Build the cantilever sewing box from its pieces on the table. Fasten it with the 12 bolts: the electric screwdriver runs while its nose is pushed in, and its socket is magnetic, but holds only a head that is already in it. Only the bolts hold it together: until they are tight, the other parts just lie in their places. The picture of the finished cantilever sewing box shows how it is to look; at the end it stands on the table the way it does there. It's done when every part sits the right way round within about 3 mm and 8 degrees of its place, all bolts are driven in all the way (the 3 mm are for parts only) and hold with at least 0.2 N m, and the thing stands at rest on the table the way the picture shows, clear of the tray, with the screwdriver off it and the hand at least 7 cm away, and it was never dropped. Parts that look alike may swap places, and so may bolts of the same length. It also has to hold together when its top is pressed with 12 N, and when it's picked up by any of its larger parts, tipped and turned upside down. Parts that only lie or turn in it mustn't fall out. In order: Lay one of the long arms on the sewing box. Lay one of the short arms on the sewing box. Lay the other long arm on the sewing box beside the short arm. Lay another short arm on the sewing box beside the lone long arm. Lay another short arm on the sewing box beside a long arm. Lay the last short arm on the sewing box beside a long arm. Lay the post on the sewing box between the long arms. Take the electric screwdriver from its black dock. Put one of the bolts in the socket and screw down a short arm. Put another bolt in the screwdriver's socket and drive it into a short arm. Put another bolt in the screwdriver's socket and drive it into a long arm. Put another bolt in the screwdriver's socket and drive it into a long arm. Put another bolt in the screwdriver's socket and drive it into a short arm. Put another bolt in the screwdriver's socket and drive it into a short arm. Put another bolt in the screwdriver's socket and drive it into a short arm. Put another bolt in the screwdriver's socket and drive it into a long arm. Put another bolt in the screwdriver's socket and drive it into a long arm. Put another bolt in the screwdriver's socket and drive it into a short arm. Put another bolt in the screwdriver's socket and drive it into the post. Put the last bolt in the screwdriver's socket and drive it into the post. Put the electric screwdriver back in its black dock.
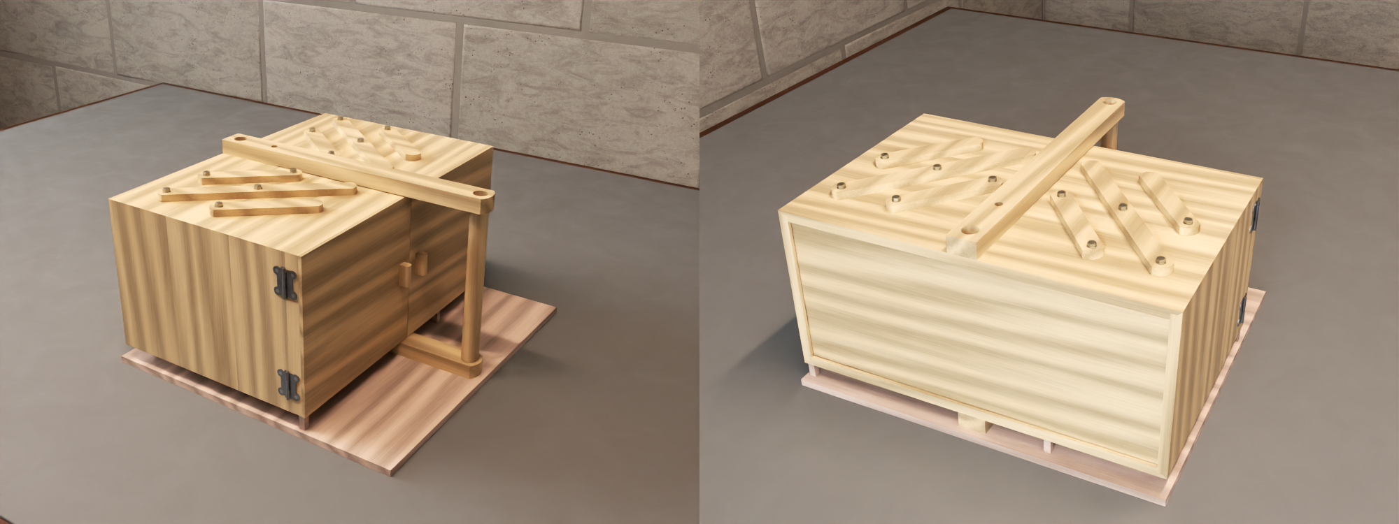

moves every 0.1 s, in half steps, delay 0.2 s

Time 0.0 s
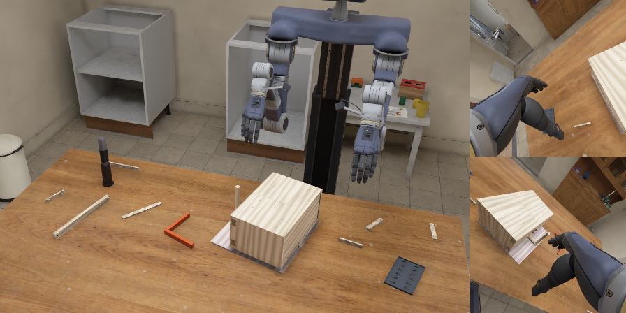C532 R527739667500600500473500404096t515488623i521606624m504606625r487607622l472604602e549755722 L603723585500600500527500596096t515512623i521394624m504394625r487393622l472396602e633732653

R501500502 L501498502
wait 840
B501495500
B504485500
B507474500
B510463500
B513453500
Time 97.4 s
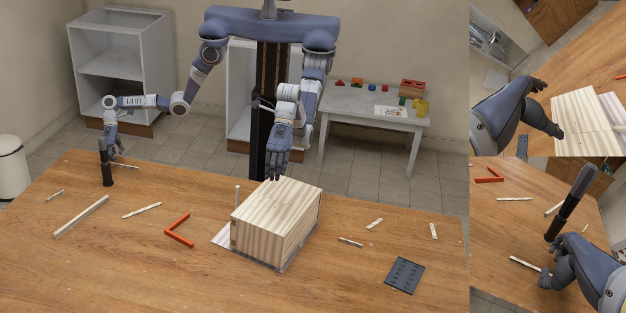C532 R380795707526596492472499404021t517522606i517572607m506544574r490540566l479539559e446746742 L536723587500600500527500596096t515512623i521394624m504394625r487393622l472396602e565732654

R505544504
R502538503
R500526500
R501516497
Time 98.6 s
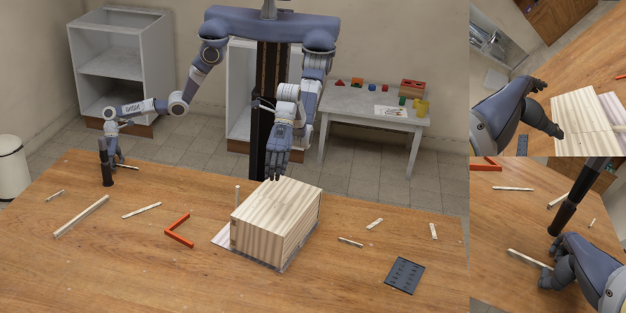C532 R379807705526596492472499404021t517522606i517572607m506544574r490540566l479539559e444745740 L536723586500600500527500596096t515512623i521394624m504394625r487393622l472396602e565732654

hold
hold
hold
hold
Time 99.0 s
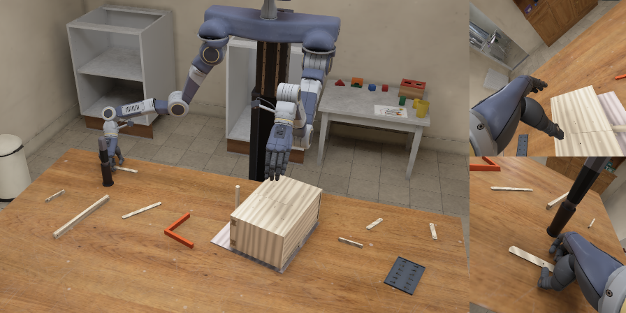C532 R379807704526596491472499404021t517522606i517572607m506544574r490540566l479539560e444745740 L536723587500600500527500596096t515512623i521394624m504394625r487393622l472396602e565732654

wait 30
R504498502
R506500506
R505502509500502500500
R506504510500504500500
R506506510
R504508507
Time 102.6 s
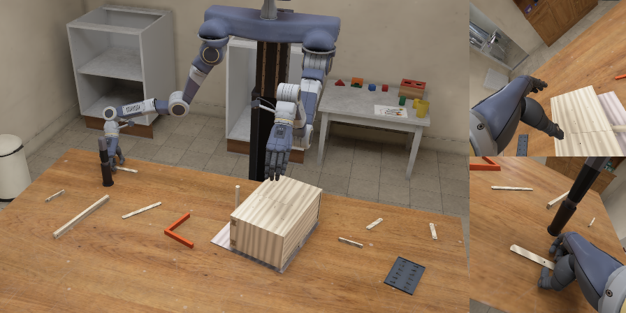C532 R380808705526596491470499405021t517522606i517572607m506544574r490540566l479539560e445745740 L536723587500600500527500596096t515512623i521394624m504394625r487393622l472396602e565732654

R502506503
R502502499
R502502499
hold
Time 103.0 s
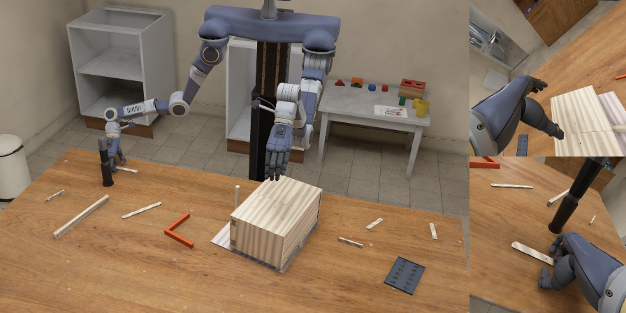C532 R380809706526596491470499405021t517522606i517572607m506544574r490540566l479539560e445745741 L535723587500600500527500596096t515512623i521394624m504394625r487393622l472396602e565732654

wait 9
R501500502
hold
hold
Rt499500500
hold
hold
hold
hold
Rt498500500
hold
hold
hold
hold
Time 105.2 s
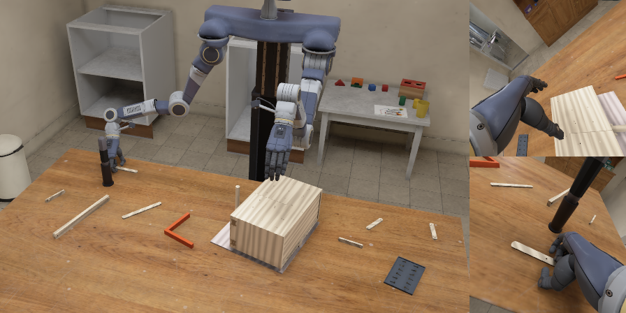C532 R380810706526596491470499405021t516522606i517572607m506544574r490540566l479539560e445745740 L536723586500600500527500596096t515512623i521394624m504394625r487393622l472396602e565732654

hold
Rt499499501
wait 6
Rt500499500
hold
hold
Rt500499501
Rt501504500i501495500
hold
Rt500504500i500495500
Rt500503500i500495500
Ri500495500
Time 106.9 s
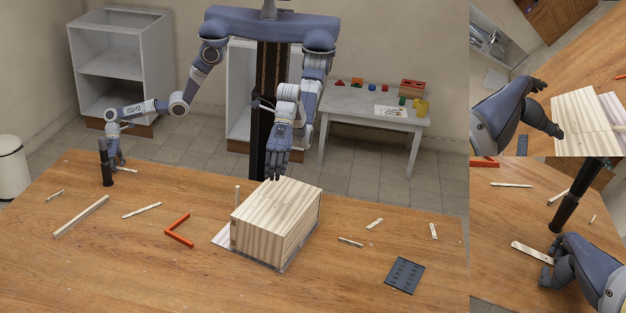C532 R380810706526596491470500405016t517525606i517567607m506544574r490540566l479539560e445745740 L536723587500600500527500596096t515512623i521394624m504394625r487393622l472396602e565732654

Rt500502500i500495500
Rt500503500i500495500
Rt500504500i500495500
Rt500504500i500495500
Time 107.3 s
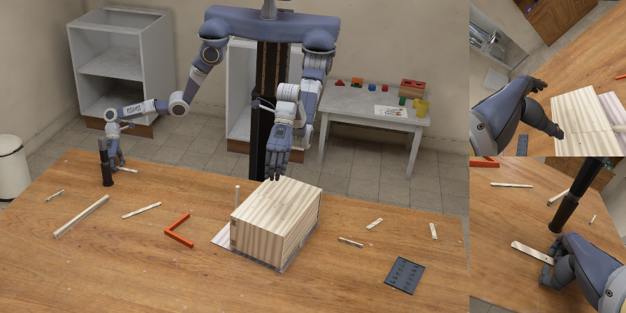C532 R380810706526596491470499405010t517528606i518561608m506544574r490540566l479539560e445745740 L536723586500600500527500596096t515512623i521394624m504394625r487393622l472396602e565732654

Rt500504500i500497500
Rt500501500i500499500
Rt501503499i501496498m500500499r500500499l500500499
Rt501506497i502493496m500500497r500500497l500500497
Rt501509495i502490494
Rm500500497r500500497l501500497
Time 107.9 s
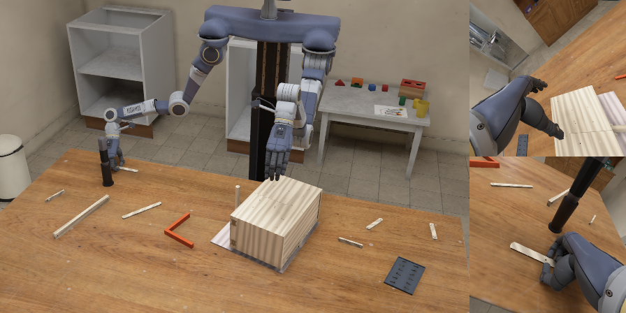C532 R380810706526596491470499405005t518531606i518558608m506544574r490540565l479539559e445745740 L536723587500600500527500596096t515512623i521394624m504394625r487393622l472396602e565732654

Rt500510495i502488494m500500497r500500497l501501498
Ri502488494m500500497l501501498
Rm500500497r500500497l500500498
Rm500500497l500500498
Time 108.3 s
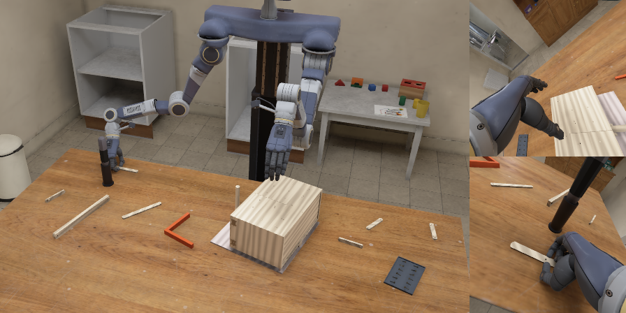C532 R380810706526596491470499405004t519533607i520558608m506544569r490540561l479540555e445745740 L536723587500600500527500596096t515512623i521394624m504394625r487393622l472396602e565732654

Rm500500497r500501497l500500498
Rm500500497l500501498
Rm500500497
Rm500501498r499501499
